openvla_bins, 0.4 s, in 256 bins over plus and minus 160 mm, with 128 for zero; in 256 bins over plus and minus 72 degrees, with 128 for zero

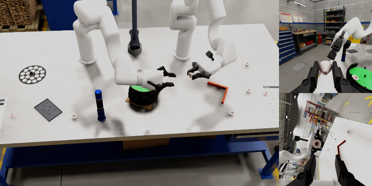R 155 -67 1450, 97 4 22, -14 88 46, 43. L 279 -100 1468, -84 40 -36, -54 -64 55, 31. Camera 1337, 2 -66 -75

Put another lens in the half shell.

151 129 118 159 139 125 123 128 128 128 128 128 128 42
